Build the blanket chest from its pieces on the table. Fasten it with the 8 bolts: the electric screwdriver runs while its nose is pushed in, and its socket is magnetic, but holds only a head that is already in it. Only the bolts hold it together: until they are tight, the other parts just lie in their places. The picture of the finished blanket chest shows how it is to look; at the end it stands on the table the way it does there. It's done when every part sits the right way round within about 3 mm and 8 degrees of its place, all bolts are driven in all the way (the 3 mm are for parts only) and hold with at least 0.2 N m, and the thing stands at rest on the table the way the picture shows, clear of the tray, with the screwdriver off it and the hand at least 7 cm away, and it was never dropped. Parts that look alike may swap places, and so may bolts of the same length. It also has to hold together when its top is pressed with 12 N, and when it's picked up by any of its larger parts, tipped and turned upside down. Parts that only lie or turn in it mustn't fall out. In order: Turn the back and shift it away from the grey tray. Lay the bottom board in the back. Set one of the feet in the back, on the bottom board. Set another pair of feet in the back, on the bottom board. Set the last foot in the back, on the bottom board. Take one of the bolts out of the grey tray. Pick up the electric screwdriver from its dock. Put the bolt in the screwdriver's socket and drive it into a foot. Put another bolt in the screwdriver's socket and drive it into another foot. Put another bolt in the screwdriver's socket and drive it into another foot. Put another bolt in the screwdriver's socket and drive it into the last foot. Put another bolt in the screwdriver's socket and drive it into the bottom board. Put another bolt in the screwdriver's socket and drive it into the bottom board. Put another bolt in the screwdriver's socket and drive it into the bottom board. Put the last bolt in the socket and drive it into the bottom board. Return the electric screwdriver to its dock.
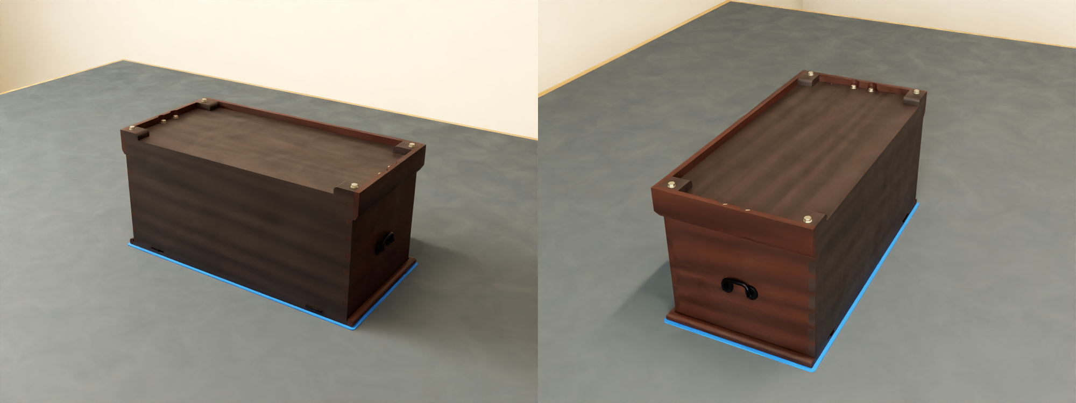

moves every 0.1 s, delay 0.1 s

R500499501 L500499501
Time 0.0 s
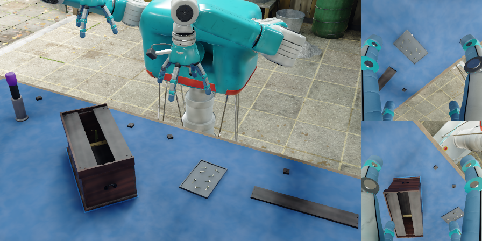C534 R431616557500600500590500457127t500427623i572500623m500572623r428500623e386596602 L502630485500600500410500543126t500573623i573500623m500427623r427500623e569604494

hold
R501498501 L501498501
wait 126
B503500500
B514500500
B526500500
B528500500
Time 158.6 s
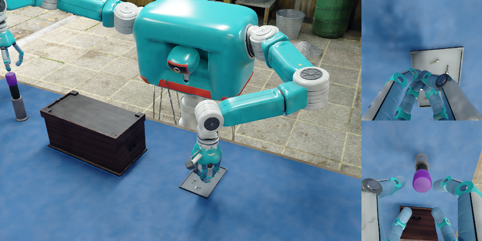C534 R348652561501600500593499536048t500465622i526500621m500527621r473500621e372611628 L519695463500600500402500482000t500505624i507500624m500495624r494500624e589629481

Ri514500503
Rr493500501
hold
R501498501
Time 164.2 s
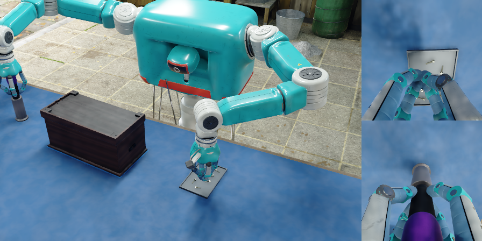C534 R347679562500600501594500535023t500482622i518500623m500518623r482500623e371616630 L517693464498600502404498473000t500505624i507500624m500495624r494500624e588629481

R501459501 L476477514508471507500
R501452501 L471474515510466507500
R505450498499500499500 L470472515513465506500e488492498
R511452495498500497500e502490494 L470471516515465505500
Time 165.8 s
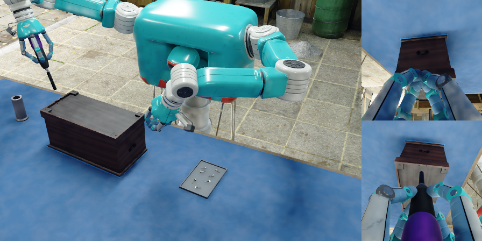C534 R392635538531592477590479538023t500482622i518500622m500518623r482500623e372608619 L481662483459586532505537407000t500505624i507500624m500495624r494500624e574622480

R538494481494500492500
R539494481494500492500
R540495481494500492500e500501486
R540496480494500493500
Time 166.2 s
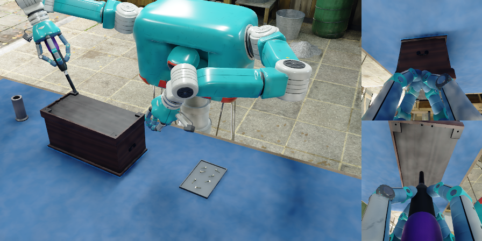C534 R407634530540587471588473540023t500482622i518500622m500518623r482500623e372610614 L481662482459586532505537407000t500505624i507500624m500495624r494500624e574622480

R540497480494500493500
R539499480494500492500
R539500480494500492500
R540499480494500493500e503505478
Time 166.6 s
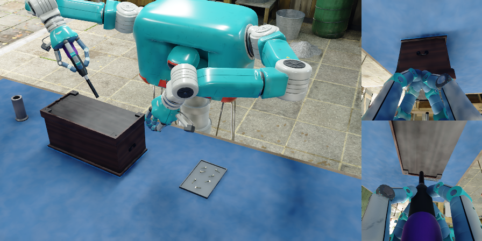C534 R427634519551578463584466543023t500482622i518500622m500518623r482500623e373612603 L481662482459586532505537407000t500505624i507500624m500495624r494500624e574622480

R540500479494500493500
R540502478494500493500
R539505479495500494500e507507473
R537506481495500494500
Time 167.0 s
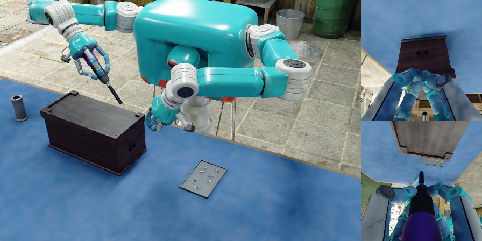C534 R442635510557570457580462545023t500482622i518500622m500518623r482500623e374615595 L481662482459586532505537407000t500505624i507500624m500495624r494500624e574622480

R531506484496500495500
R524507487498500497500
R515505491e506501487
R508503495499500500500 Le500503500
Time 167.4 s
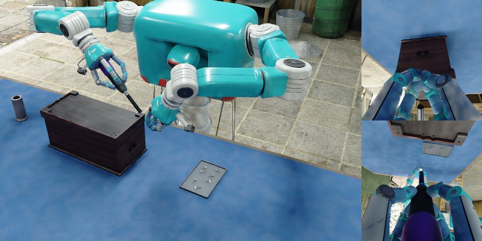C534 R455639503562564454578459547023t500482622i518500622m500518623r482500623e378618584 L481662482459586532505537407000t500505624i507500624m500495624r494500624e574621480

R504500499
hold
hold
hold
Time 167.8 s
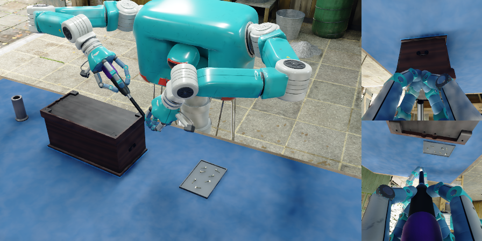C534 R456640502562564454578459547023t500482622i518500622m500518623r482500623e379618582 L481662482459586532505537407000t500505624i507500624m500495624r494500624e574622480

hold
hold
hold
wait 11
R502499501499501500500
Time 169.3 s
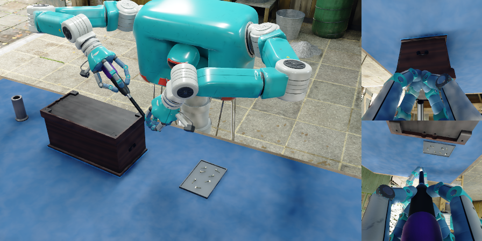C534 R456640502562564454578459547023t500482622i518500622m500518623r482500623e379618582 L481662482459586532505537407000t500505624i507500624m500495624r494500624e574622480

R508507503493503502500
R514514505487505503500
R513511503490504501500
R508504500
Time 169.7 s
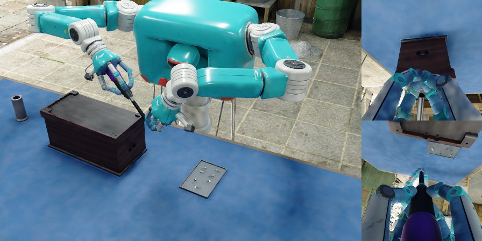C534 R459643502558560445581466548023t500482622i518500622m500518623r482500623e378618584 L481662482459586532505537407000t500505624i507500624m500495624r494500624e574622480

R504501498
R503500499
hold
R501499500502501499500
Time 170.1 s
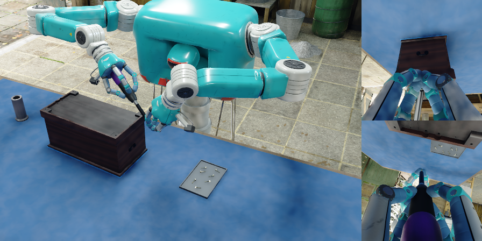C534 R461645502557558442581467548023t500482622i518500622m500518623r482500623e379619582 L481662482459586532505537407000t500505624i507500624m500495624r494500624e574622480

R501499500509509492500
R501499500517517484500
R501499501520521480500
R501499500521521479500m501466475
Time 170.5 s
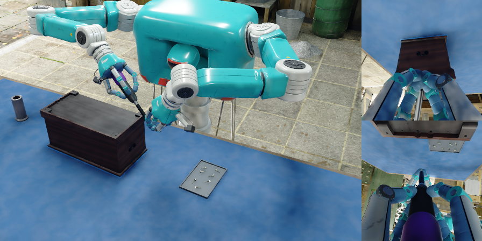C534 R462645502557559443581451531023t500482622i518500622m500518623r482500623e379619582 L481662482459586532505537407000t500505624i507500624m500495624r494500624e574622480

R501499500521521479500e500499499
R501498501521522479500m501466475
R502498501521522479500m501466475
R502498500518518482500m501466475
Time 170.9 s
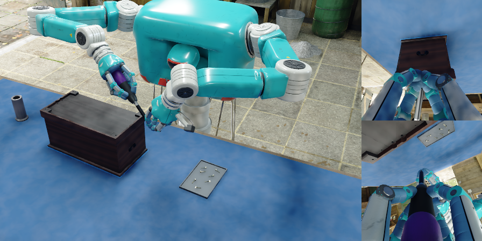C534 R462646501557559443564424486023t500482622i518500622m500518623r482500623e379619582 L481662482459586532505537407000t500505624i507500624m500495624r494500624e574622480

R503496499505503499500m501466475
R504493498492487517500m501466475
R506492497486478525500m501466475
R506492497485476526500m501466475
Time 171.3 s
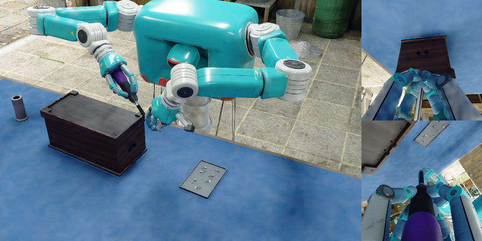C534 R462645501555562445561425475023t500482622i518500622m500517623r482500623e380618579 L481662482459586532505537407000t500505624i507500624m500495624r494500624e574622480

R505493498486475525500m501466475
R505493498487476523500m501466475
R504495499491485514500m501466475
R502497501497495505500m501466475
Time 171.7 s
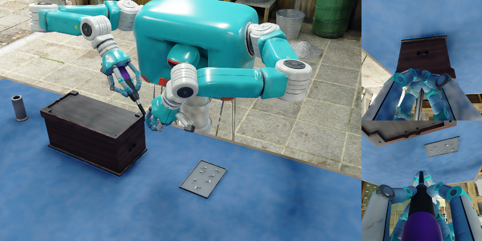C534 R464642499549571450586452516023t500482622i518500622m500517623r482500623e385613574 L481662482459586532505537407000t500505624i507500624m500495624r494500624e574622480

R500497502m501466475 L500498501
R499496502m501466475e499496502
Rm501466475
hold
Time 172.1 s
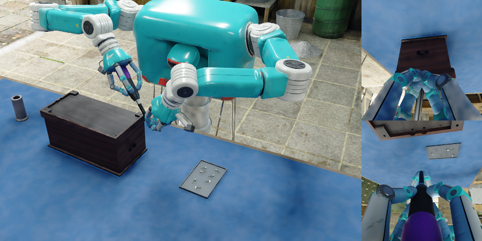C534 R464641499548572450587456521023t500482622i518500622m500518623r482500623e385612574 L481662482459585532505537407000t500505624i507500624m500495624r494500624e574621480

hold
hold
R500497502
Lt500485490i479500486m500520486r520500486
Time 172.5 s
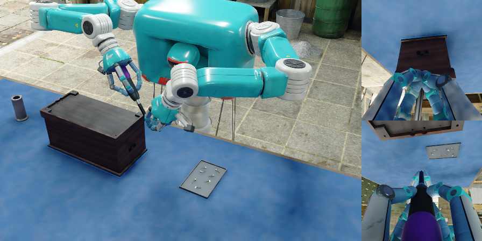C534 R464642499548572450587456521023t500482622i518500622m500518623r482500623e385612574 L481662482459585532505537407000t500505624i507500624m500495624r494500624e574621480

L501498500t500496495i492500493m500507493r508500493
Lt500509498i506500498m500492498r493500498
Rr534500474 Lt500512499i512500499m500486499r488500499
L501498501t500512500
